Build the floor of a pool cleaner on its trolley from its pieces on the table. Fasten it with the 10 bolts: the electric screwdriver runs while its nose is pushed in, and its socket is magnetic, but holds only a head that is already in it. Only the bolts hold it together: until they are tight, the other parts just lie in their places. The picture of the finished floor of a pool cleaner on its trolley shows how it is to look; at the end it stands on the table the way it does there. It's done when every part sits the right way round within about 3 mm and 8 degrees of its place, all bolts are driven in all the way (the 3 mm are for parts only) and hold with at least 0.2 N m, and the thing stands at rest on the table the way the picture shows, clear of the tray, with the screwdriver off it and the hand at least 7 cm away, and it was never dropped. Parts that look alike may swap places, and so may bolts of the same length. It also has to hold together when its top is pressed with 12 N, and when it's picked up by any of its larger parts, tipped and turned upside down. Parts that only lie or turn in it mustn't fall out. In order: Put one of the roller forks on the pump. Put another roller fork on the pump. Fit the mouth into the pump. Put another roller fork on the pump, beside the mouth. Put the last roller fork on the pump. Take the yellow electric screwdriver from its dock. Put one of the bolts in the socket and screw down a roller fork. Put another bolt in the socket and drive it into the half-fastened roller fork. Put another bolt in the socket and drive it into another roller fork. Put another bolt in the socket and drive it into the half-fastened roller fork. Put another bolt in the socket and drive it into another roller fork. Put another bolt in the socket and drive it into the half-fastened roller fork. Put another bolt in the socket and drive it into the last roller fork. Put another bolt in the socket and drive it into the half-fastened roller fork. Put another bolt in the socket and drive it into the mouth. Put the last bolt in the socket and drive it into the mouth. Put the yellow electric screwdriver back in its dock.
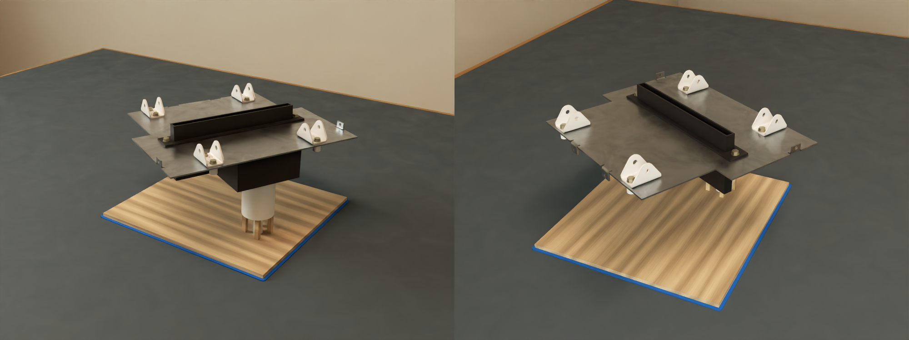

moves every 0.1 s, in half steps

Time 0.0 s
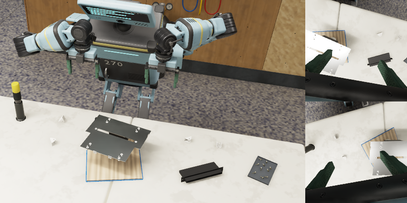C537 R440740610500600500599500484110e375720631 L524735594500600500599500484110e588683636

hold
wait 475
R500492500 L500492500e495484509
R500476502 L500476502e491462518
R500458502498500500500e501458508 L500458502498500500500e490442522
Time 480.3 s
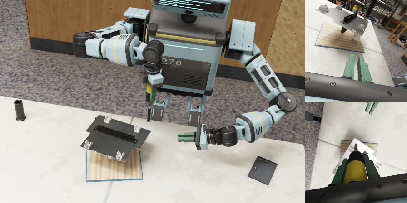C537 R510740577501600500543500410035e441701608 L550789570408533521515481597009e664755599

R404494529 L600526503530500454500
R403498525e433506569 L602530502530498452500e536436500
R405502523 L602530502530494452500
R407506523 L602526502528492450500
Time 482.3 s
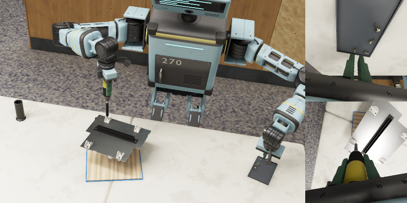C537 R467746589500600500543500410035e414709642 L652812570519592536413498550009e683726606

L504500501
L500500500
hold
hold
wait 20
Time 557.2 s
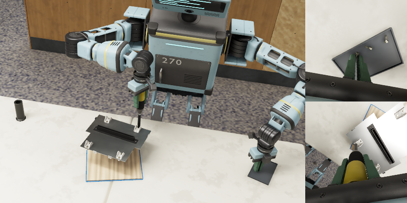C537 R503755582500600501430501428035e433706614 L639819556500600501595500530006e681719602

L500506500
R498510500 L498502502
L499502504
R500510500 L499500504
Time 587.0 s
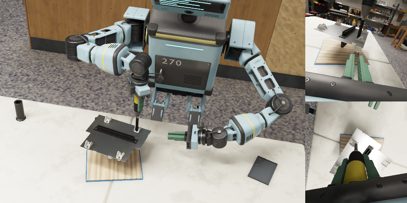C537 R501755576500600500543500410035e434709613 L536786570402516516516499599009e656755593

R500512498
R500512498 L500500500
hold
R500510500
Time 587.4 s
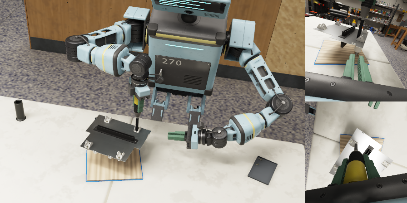C537 R501756576500600501543501410035e434709613 L536786570402516516516499599009e656755593

hold
R498510500
hold
R500510500
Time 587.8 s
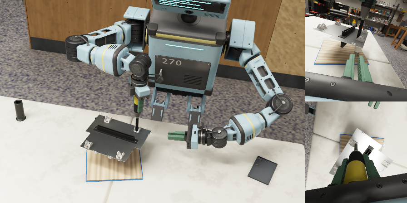C537 R501756576500600500543500410035e434709613 L536786570402516516516499599009e656755593

hold
R500510500
hold
R498512500
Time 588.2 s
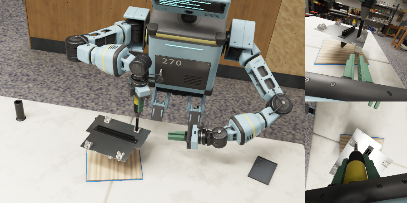C537 R501756576500600500543500410035e434709613 L536786570402516516516499599009e656755593

hold
R500510500
hold
R500510500
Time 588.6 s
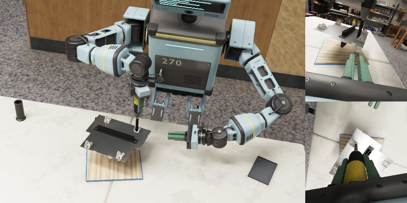C537 R501756576500600500543500410035e434709613 L536786570402516516516499599009e656755593

hold
R500512500
hold
hold
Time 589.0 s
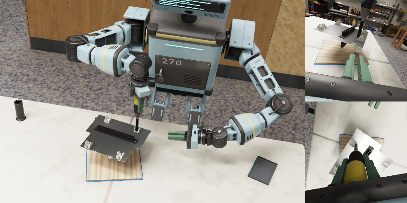C537 R501756576500600500543500410035e434709613 L536786570402516516516499599009e656755593

hold
hold
hold
hold
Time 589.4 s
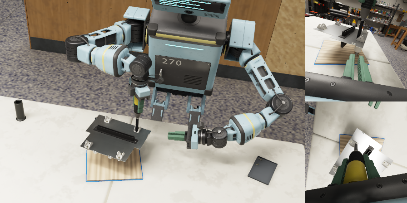C537 R501756576500600500543500410035e434710613 L536786570402516516516499599009e656755593

hold
hold
hold
hold
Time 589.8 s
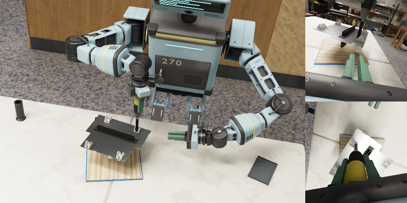C537 R501757576500600500543500410035e434710613 L536786570402516516516499599009e656755593

hold
hold
hold
hold
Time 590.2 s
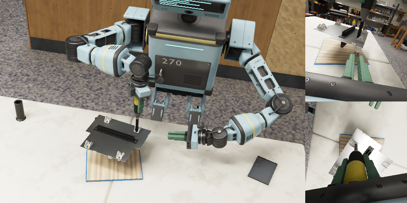C537 R501757576500600500544500410035e434710613 L536786570402516516516499599009e656755593

hold
hold
hold
hold
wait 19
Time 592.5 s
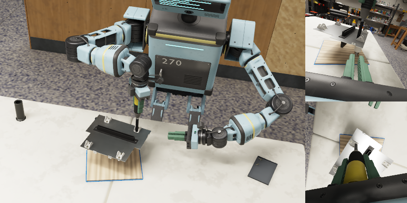C537 R501757576500600500543500410035e434710613 L536786570402516516516499599009e656755593

hold
hold
hold
hold
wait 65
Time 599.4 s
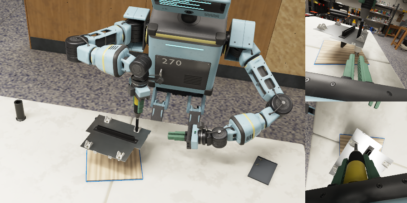C537 R501757576500600500543500410035e434710613 L536786570402516516516499599009e656755593

R500506500 L510502498501500496500
R498502500 L524504498502500489500
R498494500 L546506498502500479500
R500486498 L569508498505502469500
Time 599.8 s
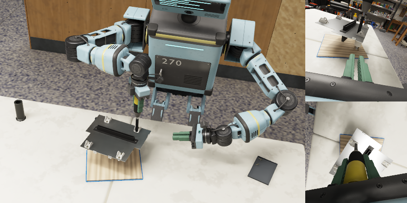C537 R501756576500600500543500410035e434709613 L543787570405526516515496599009e660749592

R500476498 L586508495508502462500e545400490
R500464500 L597508495506500456500
R502472502 L603512496506498454500
R502482502 L605516496506498452500
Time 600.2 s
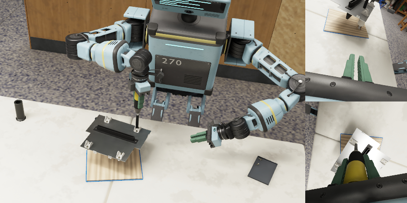C537 R501750576500600500543500410035e434707613 L564789569418554517511486598009e670728592

R500490500 L605516496506498452500
L605512496506496452507
L606512500504494453500
L606510500502494453500e525464528
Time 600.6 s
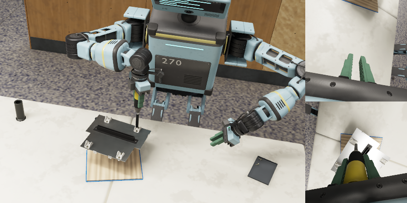C537 R501749576500600500543500410035e434706613 L584791568437576517503481598016e676713596

L603510498502494453500e525484528
L601510496502494455500
L605510496502494455500e521498527
L606506493498494454500
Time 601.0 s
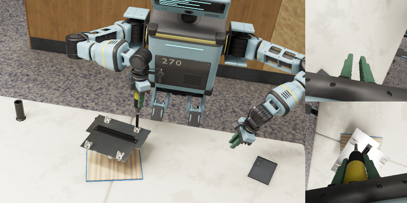C537 R501749576500600500543500410035e434706613 L606793568464592515492481598016e682711603

L607518495498492452500e514502520
L603526494498490452500
L594538493496490454500
L584554495494492454500e494522491
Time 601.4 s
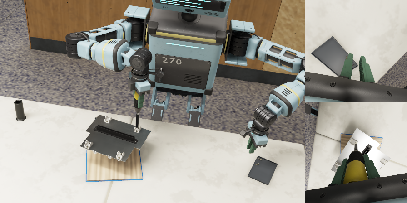C537 R501750576500600500543500410035e435705613 L630800566500599511478489597016e684711606

L570560496494492456500
L556558496494494465500
L540542497495496474500e489524486
L524526500497498484500
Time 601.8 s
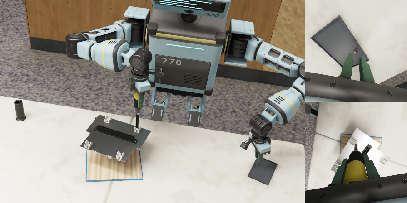C537 R501750576500600500543501410035e434706613 L641810566523597508473498596016e681717602

L510512500499498492500
hold
hold
hold
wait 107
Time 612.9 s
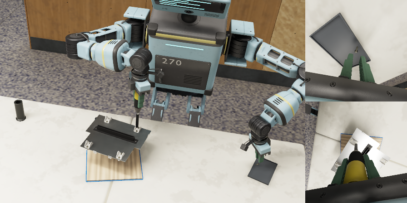C537 R501749576500600500543500410035e434706613 L642811566525597508472499596016e681718602

L502504500500502500500
L504512499500508500500
L506520501500512500500
L508526501500514500500
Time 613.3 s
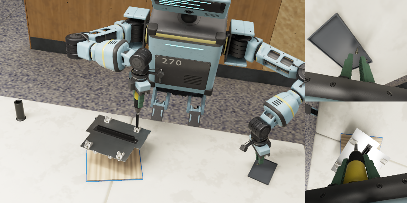C537 R501749576500600500543500410035e434706613 L643814566525597506478499598016e681719602

L508528501500512500500
L506522501
L504514501
L502508502
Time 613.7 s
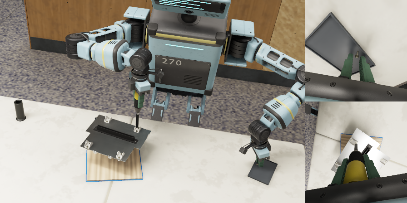C537 R501749576500600500543500410035e434706613 L644818566525597505482499598016e680720601

L502504502
hold
hold
L502500500500500500493
hold
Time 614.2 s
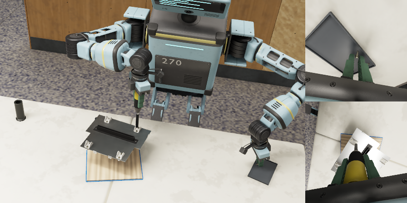C537 R501749576500600500543500410035e434706613 L644819566525597505482499598009e680721601

L500500500
L500500500500500500497
hold
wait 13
L500498500
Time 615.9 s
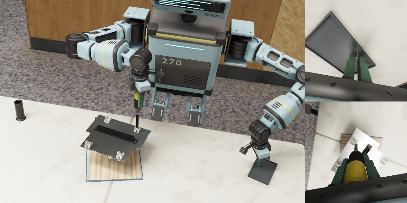C537 R501749576500600500543500410035e434706613 L645819566525597505482499598008e680721601

L500492500
L498486498498492500500
L497484494496472503500
L498486490495452507500
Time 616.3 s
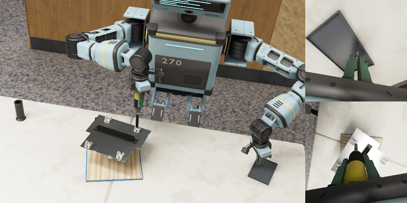C537 R501749576500600500543500410035e434706613 L644816565523597507468501595008e681720602

L498492486494434509500
L497498484494422509500
L499500482497418507500
L497500482499416506500e495500495
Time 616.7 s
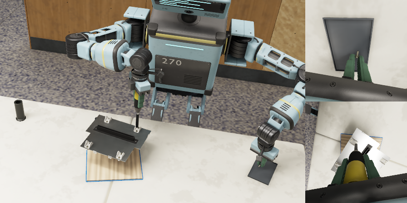C537 R501749576500600500543500410035e434706613 L644815561511598514421500561008e682721603

L497500482503412504500
L497500480505410503500
L497500482508412501500
L497498480508418499500
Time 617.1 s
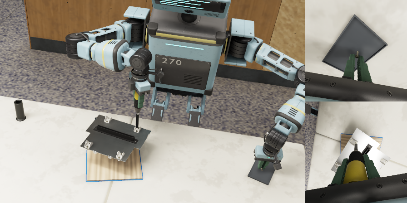C537 R501749576500600500543500410035e434706613 L643815557498598521400498499008e680722602

L497502484510430498500
L498506488508446499500
L499512492504470499500
L500516498502490500500e492502491
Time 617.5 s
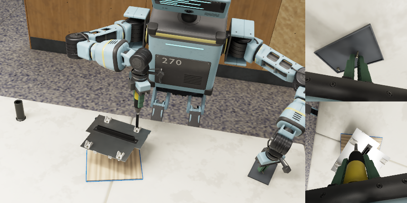C537 R501749576500600500543500410035e435706613 L643817555491597524406500466008e679724600

L500514500
L500508500
hold
hold
hold
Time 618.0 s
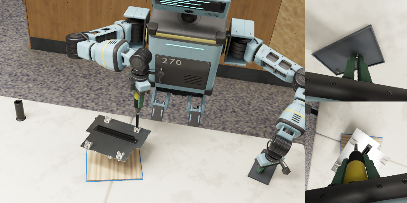C537 R501749576500600500543500410035e434706613 L642819555491597525406500466008e678724599

hold
hold
hold
hold
L500500500500498500506
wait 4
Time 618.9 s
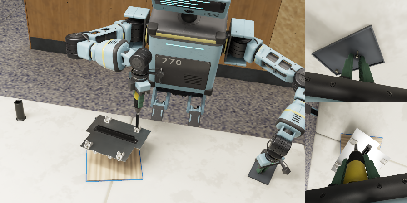C537 R501749576500600500543500410035e434706613 L642819555491597524406500465014e678724599

L502496500
L502490500
L501482504496500499500
L502476510493500497500
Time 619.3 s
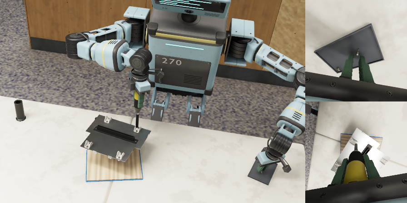C537 R501749576500600500543500410035e434706613 L643816555492597523406500465014e679723600

L507476525483502493500
L511480539472502489500
L513488552463500486500
L514494556457500485500
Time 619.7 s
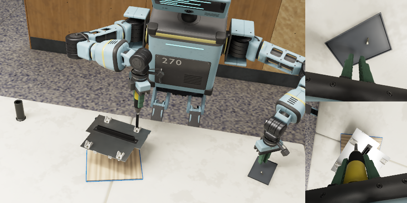C537 R501749576500600500543500410035e434706613 L645812565501600500406501466014e688720613

L513496552459502487500
L510496543466502490500
L505496528476500492500
L503498516487500494500
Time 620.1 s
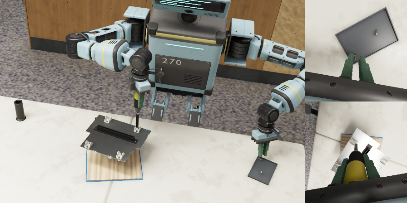C537 R501749576500600500543500410035e434706613 L647811573508597478406500466014e694719627

L503500506493500497500
hold
L500500500
hold
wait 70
